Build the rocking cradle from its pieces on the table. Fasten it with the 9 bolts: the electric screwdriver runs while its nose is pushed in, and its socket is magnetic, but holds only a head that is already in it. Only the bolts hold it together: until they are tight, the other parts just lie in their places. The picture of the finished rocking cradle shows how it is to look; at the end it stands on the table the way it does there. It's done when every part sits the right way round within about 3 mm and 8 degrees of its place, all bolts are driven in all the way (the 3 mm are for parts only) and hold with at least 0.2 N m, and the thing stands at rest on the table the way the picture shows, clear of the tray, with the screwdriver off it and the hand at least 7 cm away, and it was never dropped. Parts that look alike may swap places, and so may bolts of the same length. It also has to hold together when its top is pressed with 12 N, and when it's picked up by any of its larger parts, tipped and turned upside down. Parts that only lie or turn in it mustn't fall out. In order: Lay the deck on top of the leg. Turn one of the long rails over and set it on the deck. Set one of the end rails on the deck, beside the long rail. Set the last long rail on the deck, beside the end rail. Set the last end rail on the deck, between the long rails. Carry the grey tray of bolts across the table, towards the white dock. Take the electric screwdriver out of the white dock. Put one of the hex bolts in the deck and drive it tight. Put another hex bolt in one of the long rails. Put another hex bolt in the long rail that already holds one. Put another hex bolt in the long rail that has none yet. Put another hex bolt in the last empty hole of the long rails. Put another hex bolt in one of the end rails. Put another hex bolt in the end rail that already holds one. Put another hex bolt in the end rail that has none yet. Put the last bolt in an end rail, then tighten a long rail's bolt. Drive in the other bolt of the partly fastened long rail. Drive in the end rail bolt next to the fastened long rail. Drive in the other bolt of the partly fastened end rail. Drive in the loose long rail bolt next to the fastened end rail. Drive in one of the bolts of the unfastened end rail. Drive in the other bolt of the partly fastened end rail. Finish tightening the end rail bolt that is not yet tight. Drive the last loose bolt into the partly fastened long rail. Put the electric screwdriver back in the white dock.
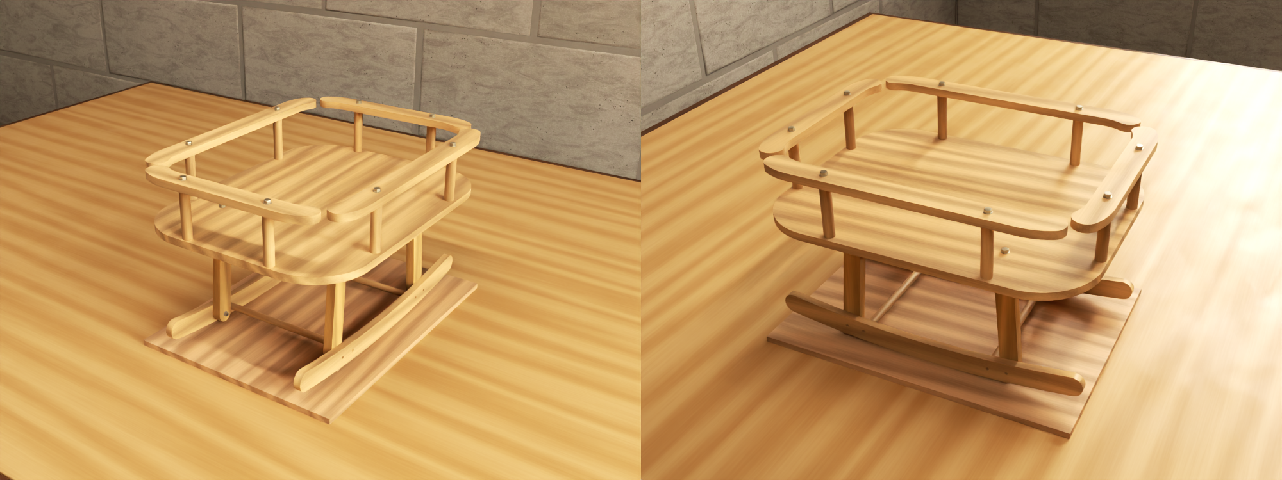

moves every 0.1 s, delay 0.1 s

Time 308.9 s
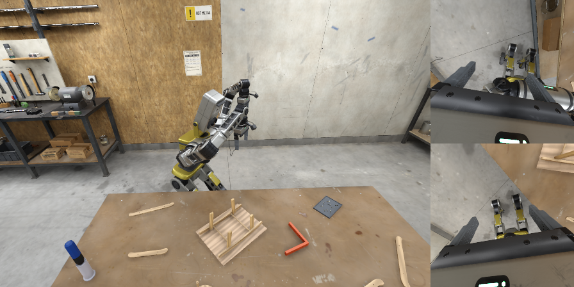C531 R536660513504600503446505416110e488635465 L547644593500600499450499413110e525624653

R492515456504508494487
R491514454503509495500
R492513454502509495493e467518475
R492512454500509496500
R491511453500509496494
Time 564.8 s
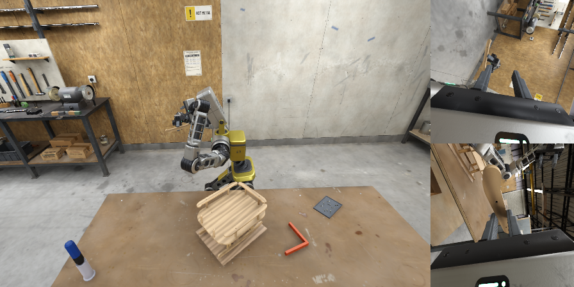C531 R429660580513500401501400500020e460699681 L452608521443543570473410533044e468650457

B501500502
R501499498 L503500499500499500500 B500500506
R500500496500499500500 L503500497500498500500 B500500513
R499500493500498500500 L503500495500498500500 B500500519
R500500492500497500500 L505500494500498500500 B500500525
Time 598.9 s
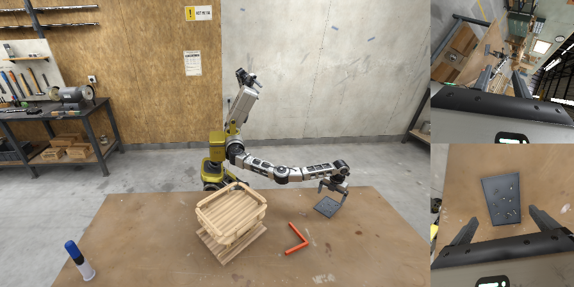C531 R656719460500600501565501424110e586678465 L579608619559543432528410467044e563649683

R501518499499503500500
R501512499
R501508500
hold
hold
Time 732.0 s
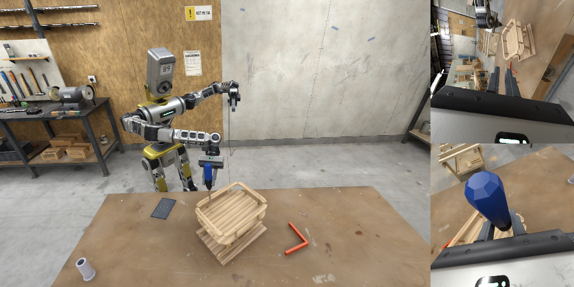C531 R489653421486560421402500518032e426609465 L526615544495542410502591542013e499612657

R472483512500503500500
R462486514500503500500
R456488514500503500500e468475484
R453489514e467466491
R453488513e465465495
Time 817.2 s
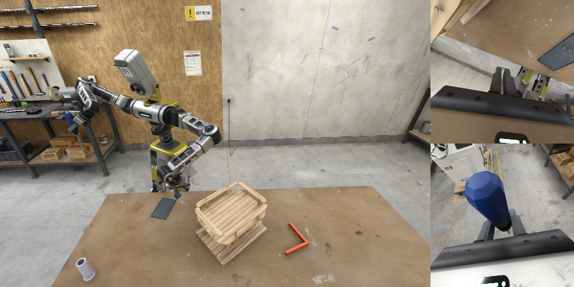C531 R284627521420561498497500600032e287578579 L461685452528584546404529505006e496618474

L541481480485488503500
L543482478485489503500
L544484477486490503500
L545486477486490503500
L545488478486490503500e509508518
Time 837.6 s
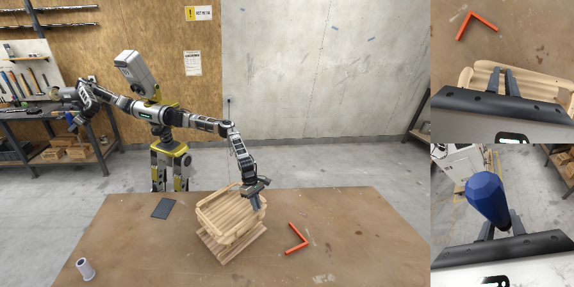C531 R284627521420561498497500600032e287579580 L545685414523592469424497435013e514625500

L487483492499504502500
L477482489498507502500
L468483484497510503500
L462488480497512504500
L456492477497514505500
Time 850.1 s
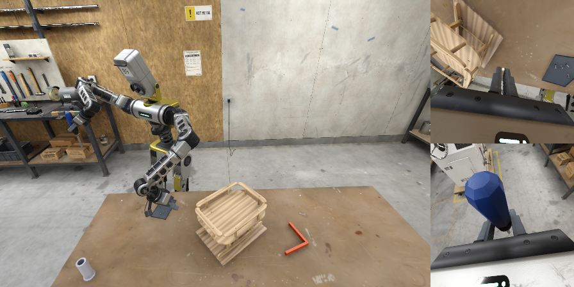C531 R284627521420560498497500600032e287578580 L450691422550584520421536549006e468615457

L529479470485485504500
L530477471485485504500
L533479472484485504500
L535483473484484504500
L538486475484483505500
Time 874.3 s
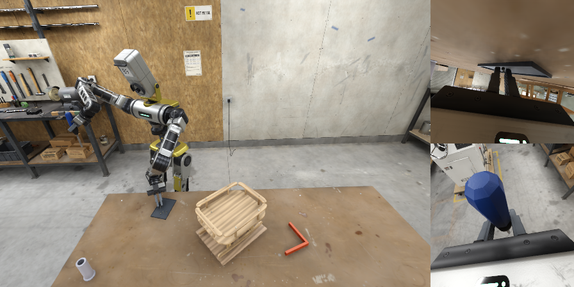C531 R284627521420561498497500600032e287578580 L412732465531556423593500537011e428652464

L500500500
L500500499500500500489
hold
L500500500
hold
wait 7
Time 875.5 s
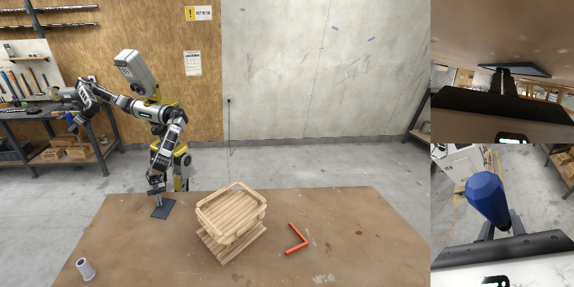C531 R284627521420561498497500600032e287578579 L412732465531556423593500537006e428653464

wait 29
L500498500
L500494500
L501487499500499500500
L502481498499498501500e502487493
L504476492498494503500
L506471486497490506500
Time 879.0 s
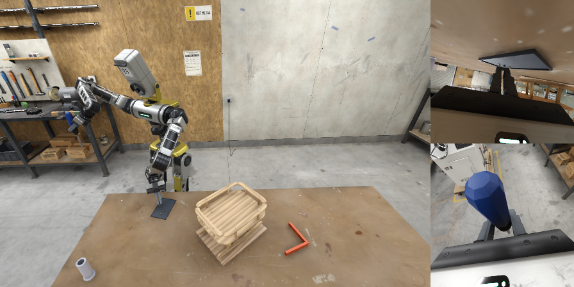C531 R284627521420561498497500600032e287578579 L412727464531556424592501539006e428649463

L509467479496485509500
L512464474494481511500
L514464472492478512500
L515465471491477513500
L518467472490476514500
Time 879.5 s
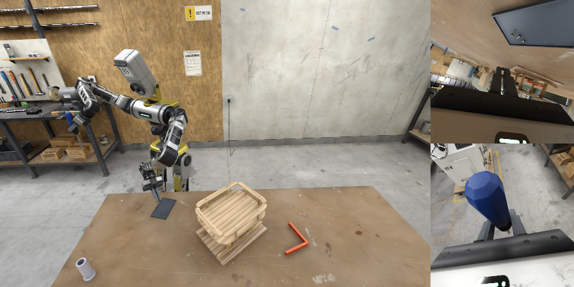C531 R284627521420561498497500600032e287578580 L417709452544557430574521563006e442637456

L522469475490475514500e532479499
L525471477490475514500
L526472477489475514500
L529474479488475513500
L531476480488475513500
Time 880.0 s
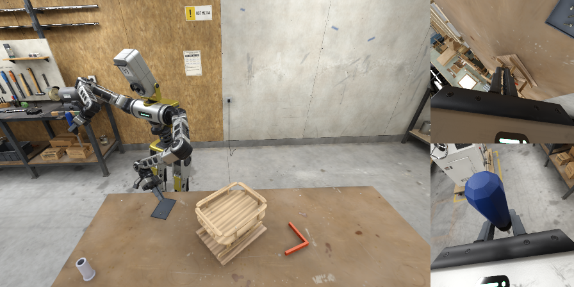C531 R284627521420561498497500600032e287578579 L429692438558559444528550582006e460626456

L531478482488475512500e529486509
L531479485488475512500e525483509
L533480488488476512500
L536482490488475512500
L536483491487474511500
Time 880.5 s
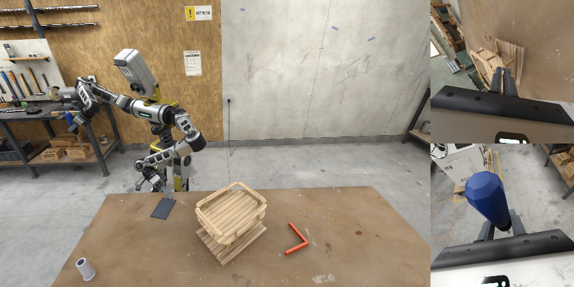C531 R284628521420561498497500600032e287578579 L446679428566564460476568569006e477619461

L535484492487475511500
L535486494487475511500
L535488495487474510500
L537490496487474509500
L539492498487475509500
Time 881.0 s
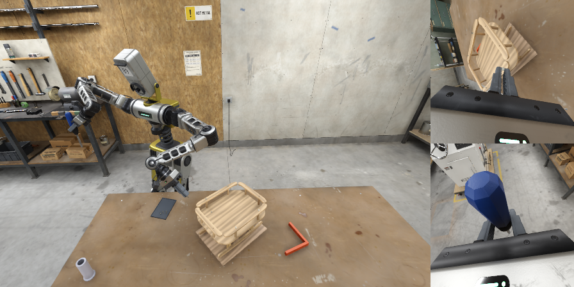C531 R284627521420561498497500600032e287578579 L466671424566571477435570529006e492618470

L540493500487474509500
L539493501488474509500
L539495502488474508500
L540497503487474508500
L540498504487473507500
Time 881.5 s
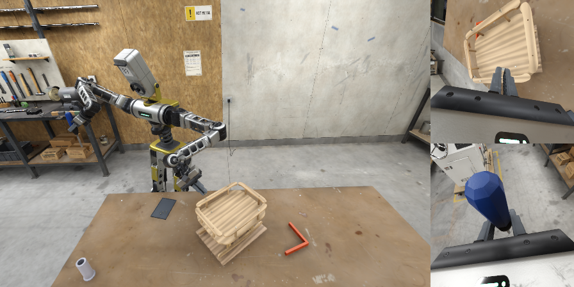C531 R284627521420561498497500600032e287578579 L488667423561579492422557476006e503618481

L541498504488473506500
L542499504488473506500
L543501506488473506500e510505517
L544503507488473505500
L544504508488472504500
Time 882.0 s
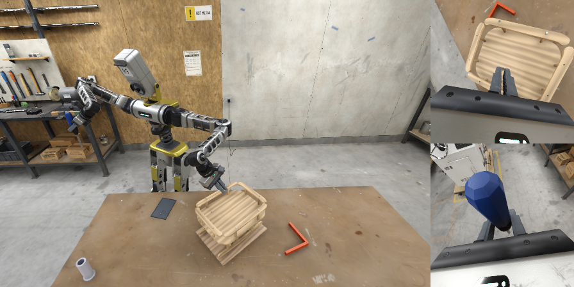C531 R284628521420561498497500600032e287578580 L511667425551586502442536427006e510619491

L545505509488472503500
L545508511488473503500
L544511513488473502500e505506513
Re500499499 L542514515489474501500
L536517514490478501500e504505510
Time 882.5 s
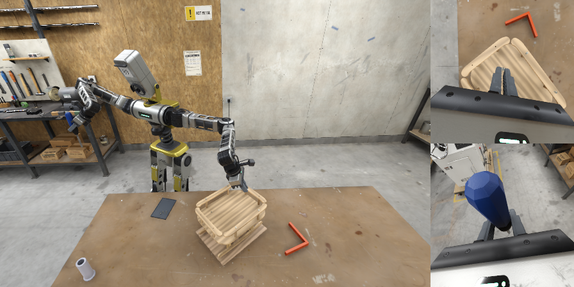C531 R284628521420561498497500600032e287579580 L536671430542590507487514402006e513620499

Re500498499 L529520512492482501500
L519520508494487500500e501505504
L510517505496493500500
L504513502
L501509501500499500500
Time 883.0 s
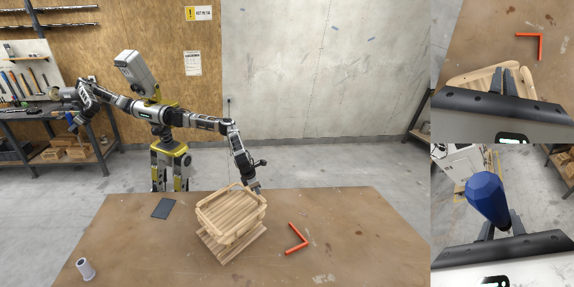C531 R284628521420561498497500600032e287578580 L550681435538592507518500402006e515622502

hold
hold
hold
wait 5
L500501500
hold
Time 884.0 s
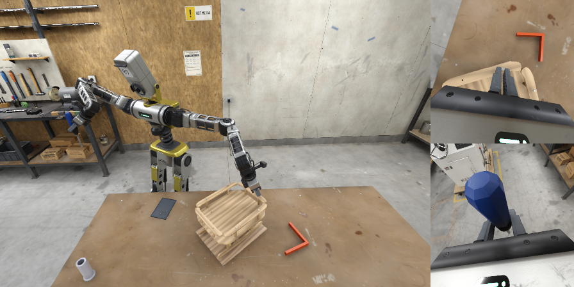C531 R284627521420561498497500600032e287578580 L550683436538592507519500402006e515622502

L500500500
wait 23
L500501500
L499503500
L499503500
L500503500
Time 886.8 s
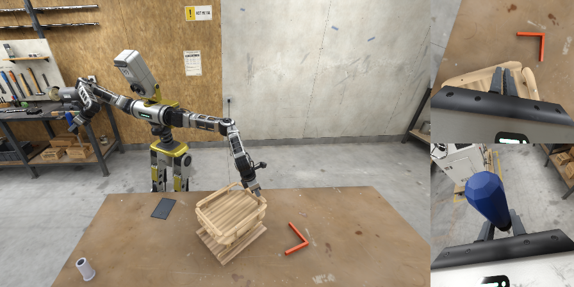C531 R284627521420561498497500600032e287578580 L550684436539592507519500402006e515622502

L500503501
L500502501
L500501501
L501501501
hold
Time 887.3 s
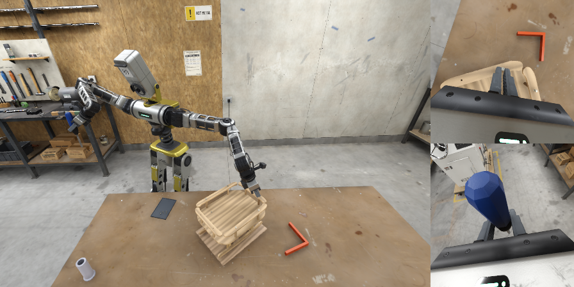C531 R284627521420561498497500600032e287578580 L549685436539592507518500402006e515622502

hold
L500501501
hold
L500500500
hold
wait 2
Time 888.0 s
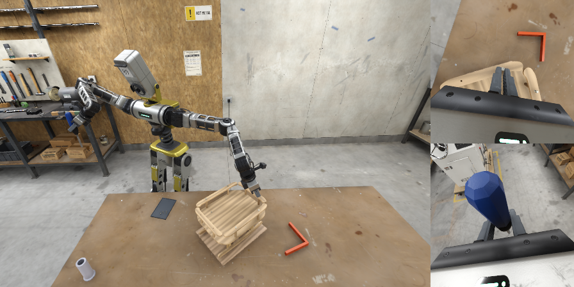C531 R284627521420561498497500600032e287578580 L550685436538592507519500402006e515622502

hold
L501501499
hold
hold
hold
L501501501
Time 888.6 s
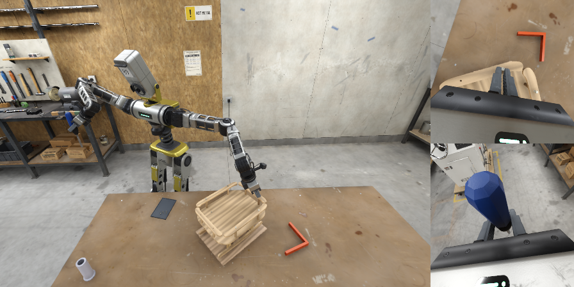C531 R284627521420561498497500600032e287578580 L550685436538592507519500402006e514622502

hold
L500500500500500500514
L500500500500500500507
hold
hold
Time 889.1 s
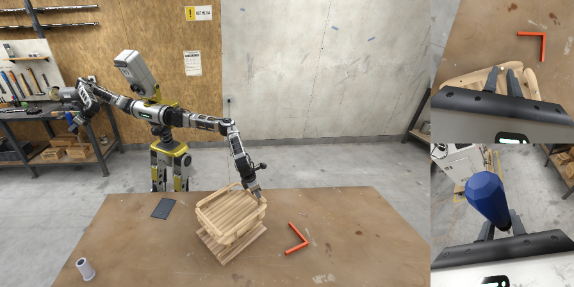C531 R284627521420561498497500600032e287578580 L550685436538592507519500402020e515622502

hold
hold
hold
hold
hold
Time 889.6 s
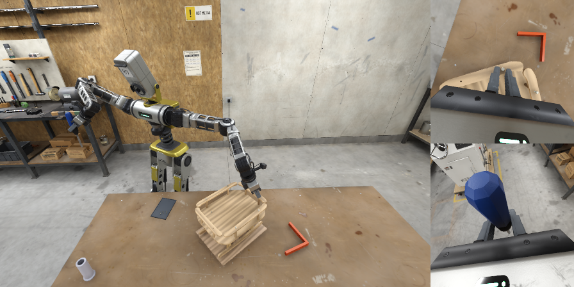C531 R284627521420561498497500600032e287578580 L550686436538592507519500402013e515622502

hold
hold
hold
hold
hold
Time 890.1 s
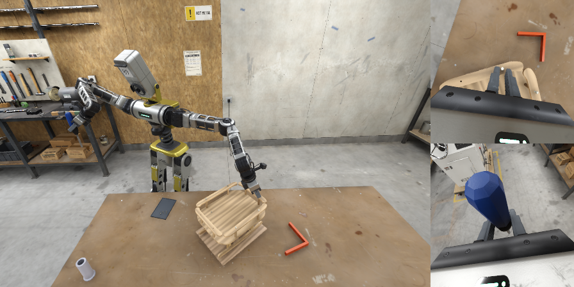C531 R284627521420561498497500600032e287578580 L550686436538592507519500402013e515622502

hold
hold
hold
hold
hold
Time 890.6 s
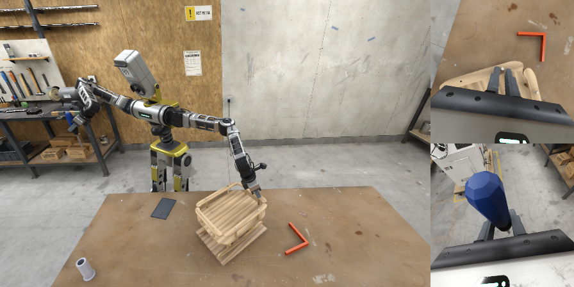C531 R284627521420561498497500600032e287578580 L550686436538592507519500402013e515622502

hold
hold
hold
hold
hold
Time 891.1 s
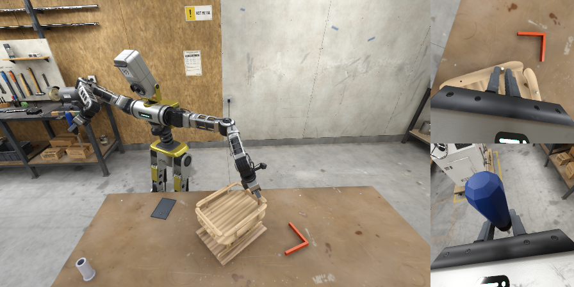C531 R284627521420561498497500600032e287578580 L550686436538592507519500402013e515622502

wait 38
L500498500
L500494500
L499489500501502499500
L498484499502505498500
L497479496504510495500
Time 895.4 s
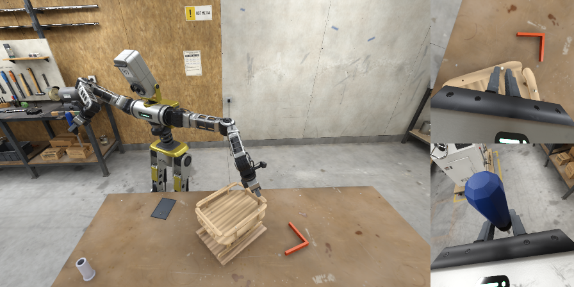C531 R284627521420561498497500600032e287578580 L550683436539592507517500402013e515622502

L496476493506515492500
L493476492509519490500
L490477491511522488500
L488480489512524487500
L487482489513525486500
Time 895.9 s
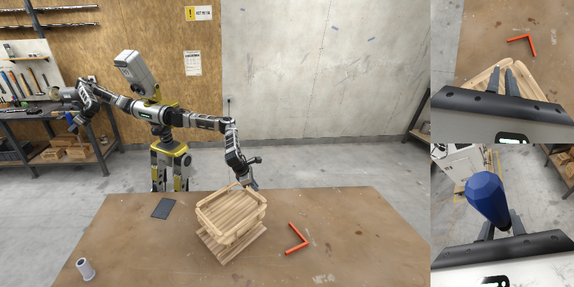C531 R284627521420561498497500600032e287578580 L546670432555583504488513402013e515620502

L486484489513524486500
L486486489513524486504
L485487490514524486500
L484488492514523486500
L482490492514522486500e500501500
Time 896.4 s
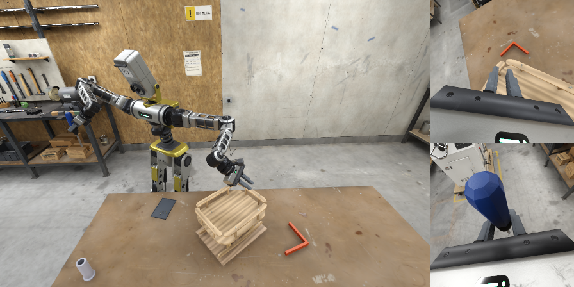C531 R284627521420561498497500600032e287578580 L538661426575566492453544424017e514618501

Re500498499 L481492492514522486500
L481493492515522485500e500499500
L481493493515522485500
L479493494515522485500
L476494494515522485500
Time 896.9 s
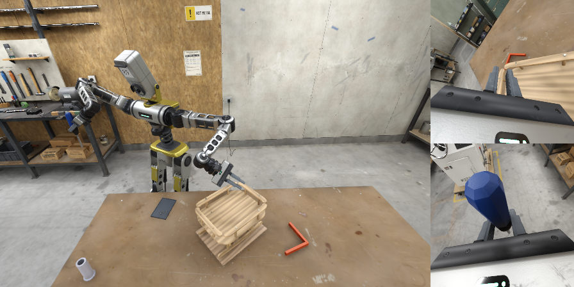C531 R284628521420561498497500600032e287579580 L527657422583547472445575463017e514618501

L473497495515522485500
L471497495515521485500
L470498496515521484500
L467501497515521484504
L465503498515521484500
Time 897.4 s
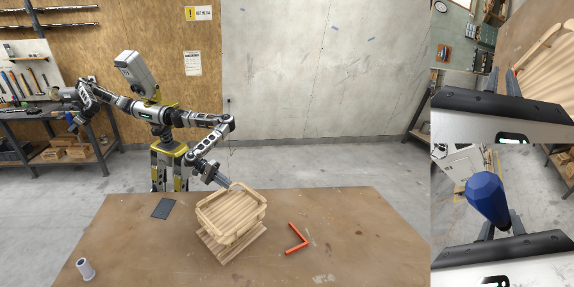C531 R284627521420561498497500600032e288579580 L512654420579534449465593508017e514616500

L464505498515521483500
L461508500514521483500
L459511503514521483500
L458514505514520482500
L458518506514519482503
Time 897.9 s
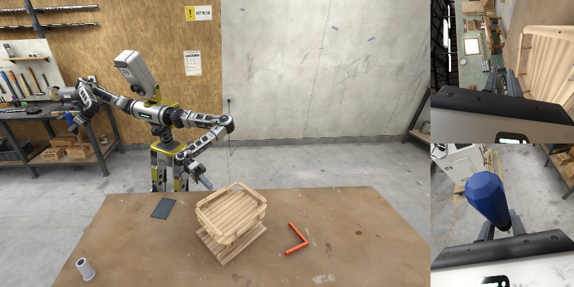C531 R284627521420561498497500600032e288579580 L491658420564527428507591540021e512616496

L458521508514519482500
L458523510514519482496
L459526512513517483500e486512478
L460529514513516484500
L462533516513516484506e480517476
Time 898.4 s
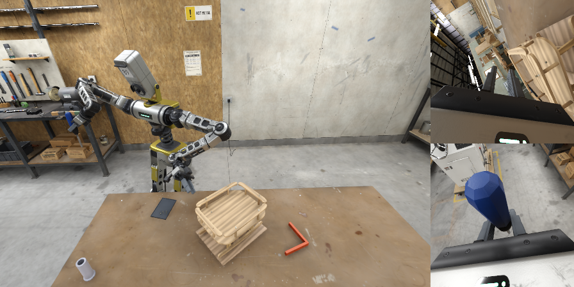C531 R284627521420561498497500600032e287578580 L467670426544528415553568550024e506622486

L463535516512515485515
L464534516511514486500
L467535518512514486485
L468534519512513487500e475520482
L468535521512513488500
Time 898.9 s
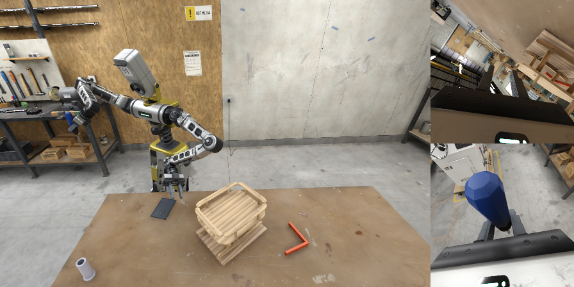C531 R284627521420561498497500600032e287578579 L447689436529537412583537542034e494633474

L469537521511513489500
L471540520511512489500
L473540520511511490500
L476538519510511492500e474520494
L480535516508509494500
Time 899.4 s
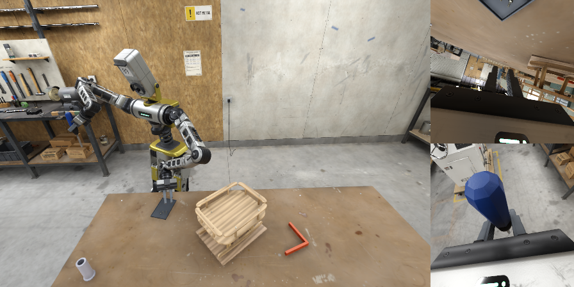C531 R284627521420561498497500600032e287578579 L431710448518549415596509526020e478647468

L485532512506506496500
L491528508504504497500
L496522503502502499500
L498515501501501500500
L499509501
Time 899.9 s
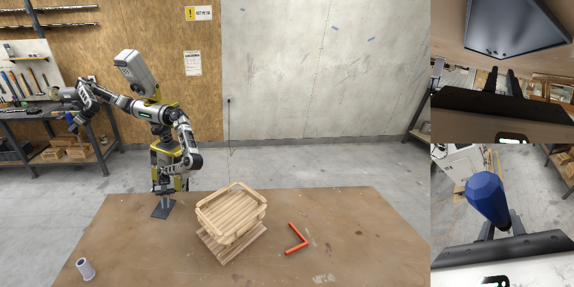C531 R284627521420561498497500600032e287578580 L424726453513556418599500516020e468655468

L500504501
L500501500
L500500500
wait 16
L500500500500500500494
L500501500
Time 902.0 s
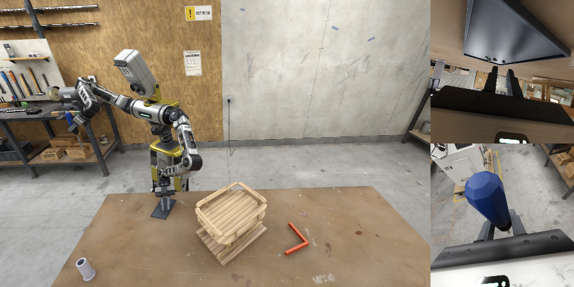C531 R284627521420561498497500600032e287578580 L424729454513556418599500515020e468656468

L500502500500501500491
L500504500
L500506500500502500500
L499506501
L499504501
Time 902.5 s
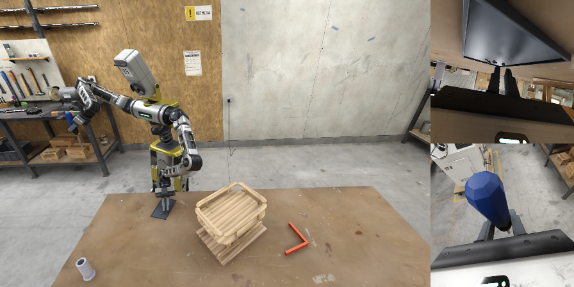C531 R284627521420561498497500600032e287578580 L423730454512556418599499514011e467657469

L500503501
L500503501
hold
L500502500
hold
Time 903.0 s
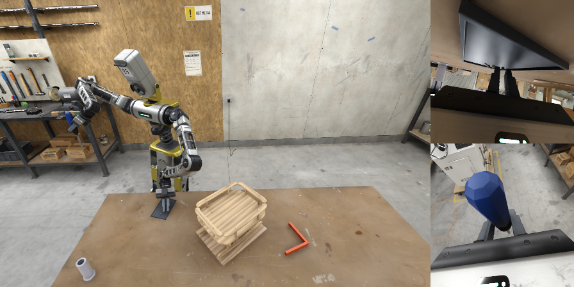C531 R284627521420561498497500600032e287578580 L423732454511556418599500513011e467658469

hold
L501500500500500500489
hold
hold
hold
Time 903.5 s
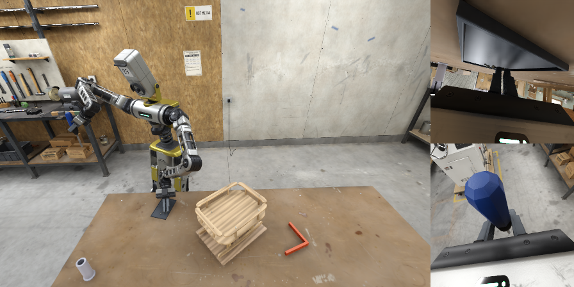C531 R284627521420561498497500600032e287578580 L423732454511556418599500513006e467658469

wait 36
L499498500
L499495500
L502490499
L505484499501500501500
L510478498504499502500e518479495
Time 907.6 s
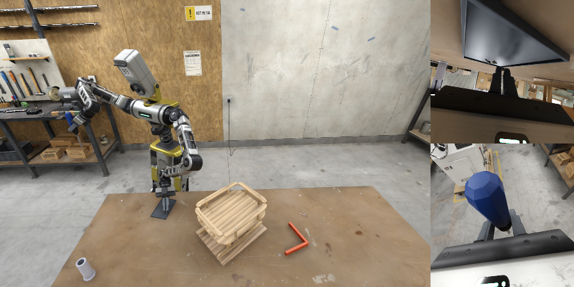C531 R284627521420561498497500600032e287578580 L424729454511556418599500513006e468657469

L517473497506498503500
L527471495509497504500
L534470494511496504500
L537469494513496505500
L536467495514495505500
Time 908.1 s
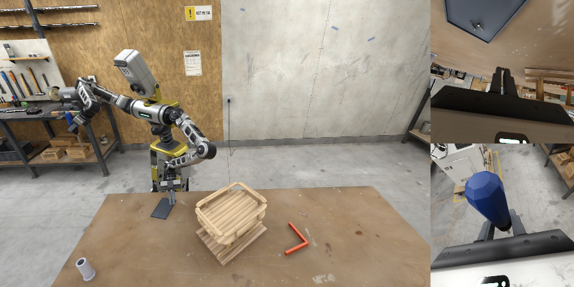C531 R284627521420560498497500600032e287578580 L437714451511570429598503518006e486639470

L537469496515494505500
L539472497516494505500
L540474497516492504500
L541475498517491504500
L543476499519490503500
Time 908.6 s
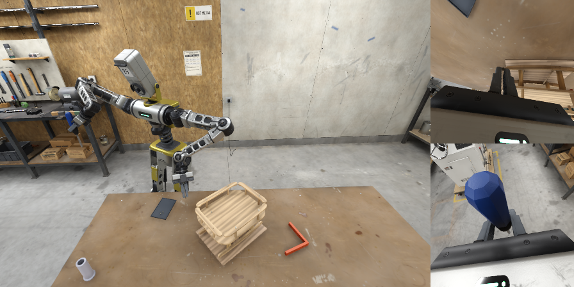C531 R284627521420560498497500600032e287578580 L458697449512589455595504532006e511618494

L545475502521488502500e510494531
Re500500500 L546475506522486502500
L546476508523485502500e503499511
L546478509523483501500
L546480511523481500500
